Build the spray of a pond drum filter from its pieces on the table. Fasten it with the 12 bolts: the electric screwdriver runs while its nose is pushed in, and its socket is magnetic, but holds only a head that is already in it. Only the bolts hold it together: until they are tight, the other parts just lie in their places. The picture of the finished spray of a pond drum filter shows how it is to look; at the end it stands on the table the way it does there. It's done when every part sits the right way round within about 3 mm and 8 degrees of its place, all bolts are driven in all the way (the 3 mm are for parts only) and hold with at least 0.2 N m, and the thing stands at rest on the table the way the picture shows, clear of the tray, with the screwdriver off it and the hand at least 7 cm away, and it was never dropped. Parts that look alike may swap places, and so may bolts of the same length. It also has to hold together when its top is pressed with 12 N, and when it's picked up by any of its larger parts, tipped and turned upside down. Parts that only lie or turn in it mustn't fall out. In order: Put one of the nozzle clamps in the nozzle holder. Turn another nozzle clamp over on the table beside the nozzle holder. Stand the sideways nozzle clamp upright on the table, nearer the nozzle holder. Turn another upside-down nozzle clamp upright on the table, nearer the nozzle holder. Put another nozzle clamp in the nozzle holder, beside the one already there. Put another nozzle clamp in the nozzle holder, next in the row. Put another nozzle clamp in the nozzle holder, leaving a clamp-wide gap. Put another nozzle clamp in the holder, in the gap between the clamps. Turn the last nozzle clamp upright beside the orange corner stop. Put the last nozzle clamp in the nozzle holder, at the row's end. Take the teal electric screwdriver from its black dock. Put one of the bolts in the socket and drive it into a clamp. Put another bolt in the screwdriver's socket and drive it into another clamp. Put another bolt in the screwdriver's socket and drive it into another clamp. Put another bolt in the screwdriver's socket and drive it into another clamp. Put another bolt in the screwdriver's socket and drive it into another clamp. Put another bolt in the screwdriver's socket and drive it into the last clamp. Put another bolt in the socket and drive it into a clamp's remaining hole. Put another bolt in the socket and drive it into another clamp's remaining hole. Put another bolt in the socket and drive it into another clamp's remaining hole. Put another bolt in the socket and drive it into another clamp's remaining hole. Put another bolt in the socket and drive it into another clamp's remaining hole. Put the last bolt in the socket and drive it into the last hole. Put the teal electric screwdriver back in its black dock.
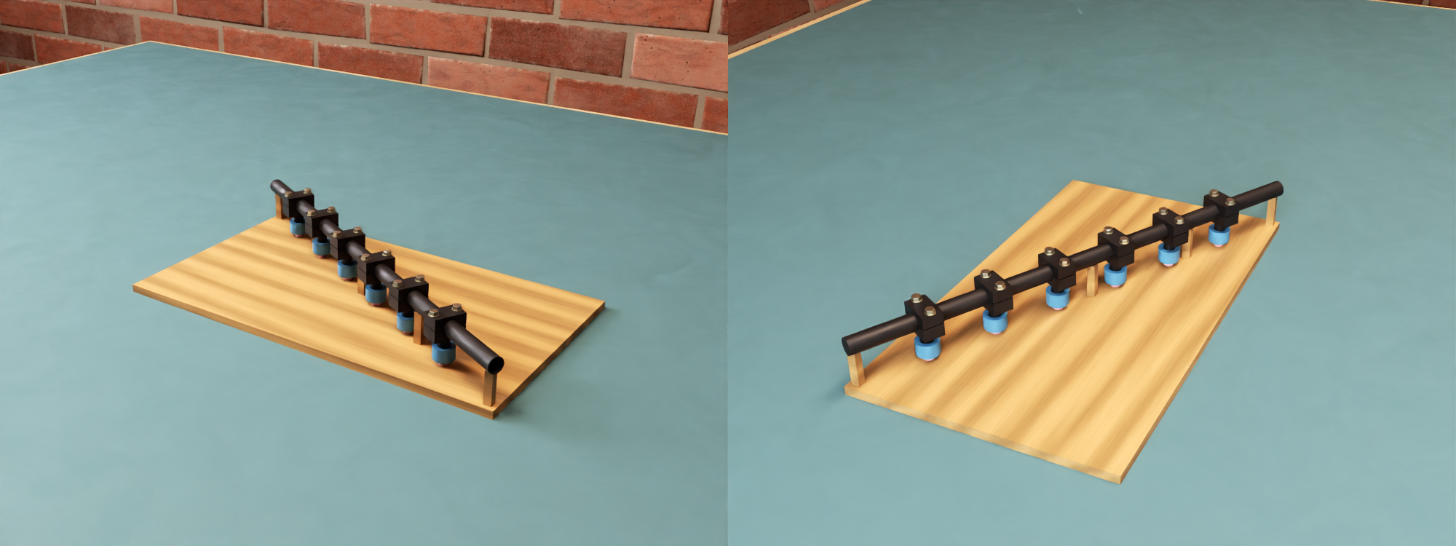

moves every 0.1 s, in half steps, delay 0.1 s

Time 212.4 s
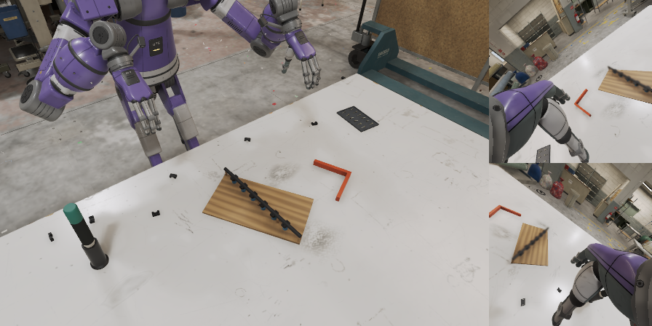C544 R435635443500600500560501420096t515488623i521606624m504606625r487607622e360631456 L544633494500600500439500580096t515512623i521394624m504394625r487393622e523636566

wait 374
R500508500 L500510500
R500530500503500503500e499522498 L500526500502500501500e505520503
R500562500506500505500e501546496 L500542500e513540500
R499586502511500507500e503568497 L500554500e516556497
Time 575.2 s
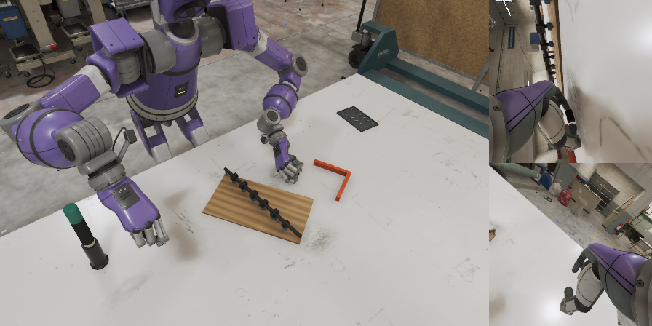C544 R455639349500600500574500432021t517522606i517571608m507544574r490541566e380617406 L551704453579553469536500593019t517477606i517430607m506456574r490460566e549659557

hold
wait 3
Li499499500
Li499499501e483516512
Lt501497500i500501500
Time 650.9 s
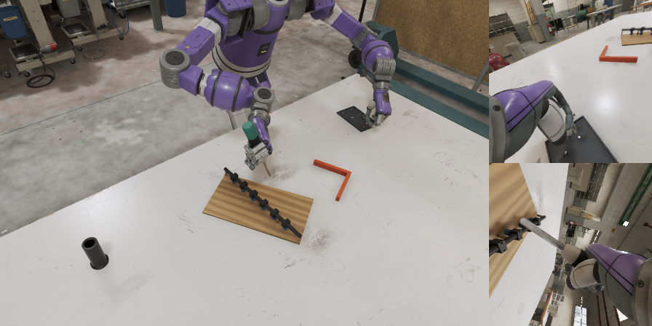C544 R503660422433538436566489425000t535563603i520537569m506536568r491533563e448626493 L624698517467594493469496595000t518459605i519446607m507455563r490457556e634654619

R569532554509488476500e522514491 L481500472499484523500
R571532554509490476500m499506489 L467500475499484523500
R571534554511490476500 L458502477499486523500
R573536553511488476500 L449502478499486525500
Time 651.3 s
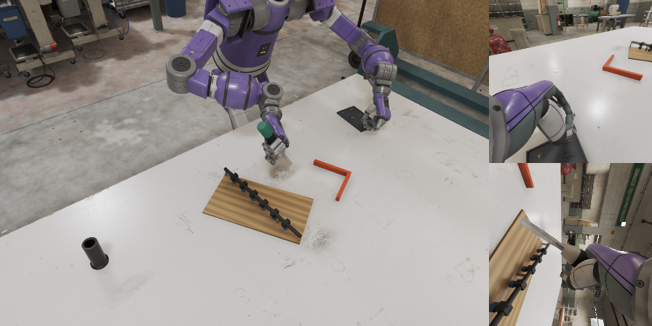C544 R518668433447553434569482430000t535563603i520537569m505536568r491533563e453630491 L618698511452587488459490591000t518459605i519446607m507455565r490458557e632658614

R568534552509488476500e527522494 L448504480501484525500
R571534556511488474500 L448504480501484525500
R571532554511488476500 L452504481498486521500i500504497
R571534556511488476500 L457508484500488519500
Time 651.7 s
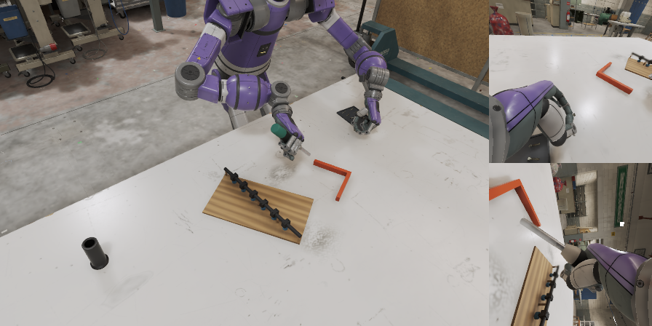C544 R534676445463566434571474435000t535563603i520537569m505536568r491533563e459635490 L607698506439577483452481586000t518459605i519446607m507455565r490458557e628664611

R569534554509488476500e534530500 L467512489500492515500
R569534554509488476500r498510490 L479514492499494511500
R571534554509488476500m500506489 L488514495500496506500
R569534554511488476500 L495510497
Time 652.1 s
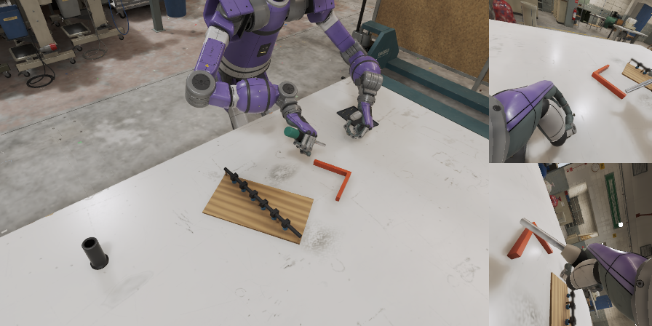C544 R550684456481575436572466439000t535563603i520537569m505536568r490533563e466642490 L600701504432571479449477583000t518459605i519446607m507455565r490458557e624668610

R566534553509488476500r499510490e532532509 L498506501
R563534550508488477500 L500504500
R561534548508490479500 Lt501498500
R553532542508492485500m501507489
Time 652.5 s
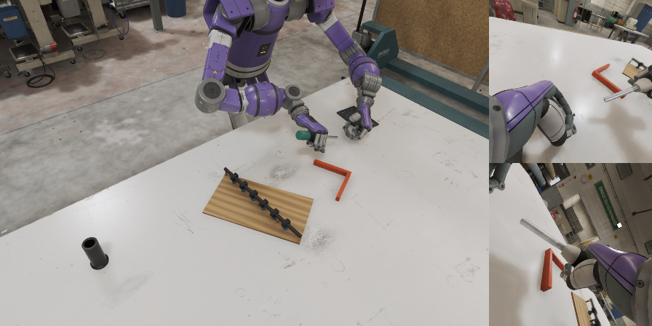C544 R565692467499580440570458442000t535563603i520537569m505536568r490533562e474650492 L600702503432570479449476583000t518459605i519446607m507455565r490458557e623669610

R544528535505492488500r500510490e530522510
R530524524 Lt500498500m500501501r500500501
R519516515501498498500 Li501504497
R511510509 Lt500497499i501505497m499500500r499500500
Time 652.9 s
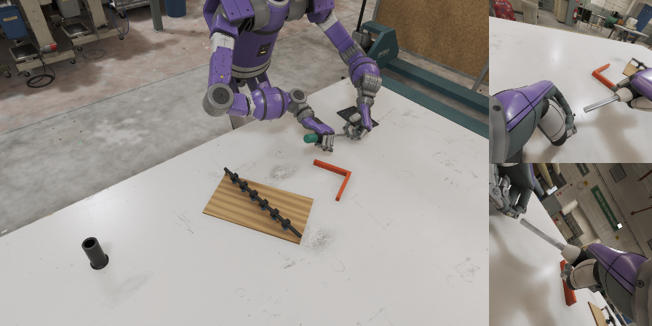C544 R573698473507581442569455444000t535563603i520537569m506536568r491533562e480656495 L600702503432570479449476583000t518459606i519446607m507456565r490458558e623669610

R506506506 Lm500499498r500499499
Li501505496r500499498
Rm500507489 L501498502
Lm500500499
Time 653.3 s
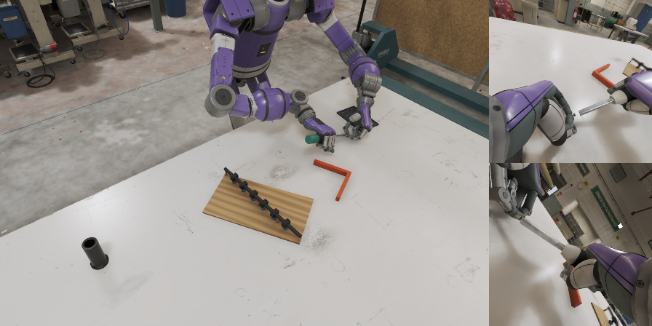C544 R575699474507582443569455444000t535563603i520537569m506536568r491533562e482657495 L600702503432570479449476583000t518459606i519446607m507455564r490457557e623669610

hold
Rm499507489
hold
hold
Rr499510491
hold
hold
hold
Rm500507489
hold
hold
hold
hold
hold
Rm501507489
hold
hold
hold
hold
Rm500507489
hold
hold
hold
hold
hold
Rm499507489
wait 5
Lt499497499
Rm500507489
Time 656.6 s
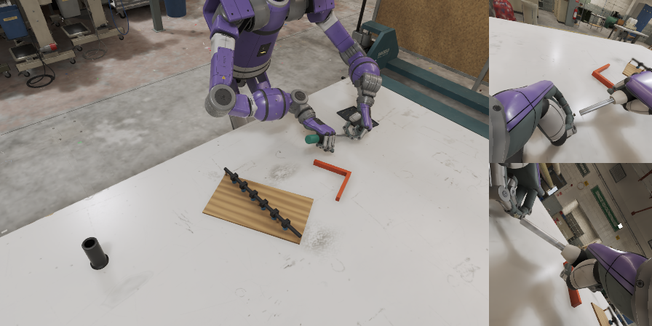C544 R574699474507582443569455444000t535563603i520537569m505536568r491533562e482657495 L600702504432570479449476583000t518459606i519446607m507455563r490457556e623669610

hold
hold
hold
hold
hold
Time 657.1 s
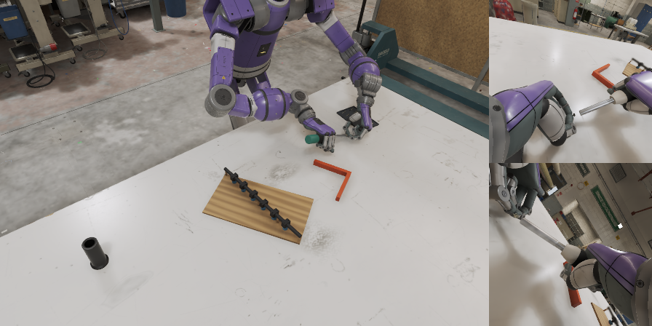C544 R574699474507582443569455444000t535563603i520537569m506536568r491533563e482657495 L600702504432570479449476583000t517459606i519446607m507455563r490457556e623669610

Rm501507490
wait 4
Rm500507489
Lt500498500
L495498497
L493496496i501504497
L490494495t500499500m500500501
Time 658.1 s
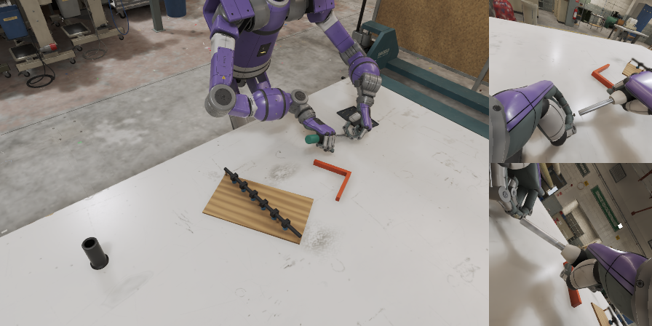C544 R574699474507582443569455444000t535563603i520537569m506536568r491533563e482657495 L599701503432570479449476583000t518459606i519446607m507455563r490457556e623669610

L492496494r500500501
L493496496r500501501
Rm499507489 Li501503498m500500501
L498498499m500500502r500501501
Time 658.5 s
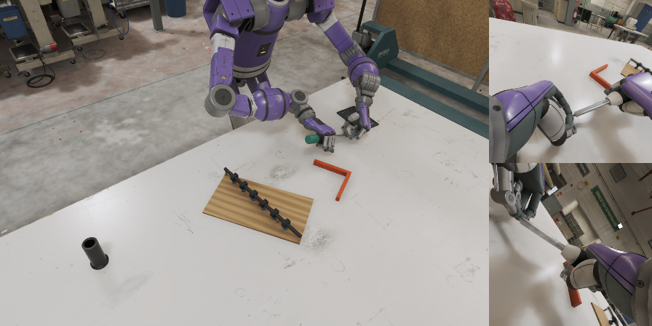C544 R574699474507582443569455444000t535563603i520537569m506536568r491533563e482657495 L598701502432570479449476583000t518459606i519446607m507455564r490458557e623669608

hold
hold
L499500498501500498500
Lm500501500
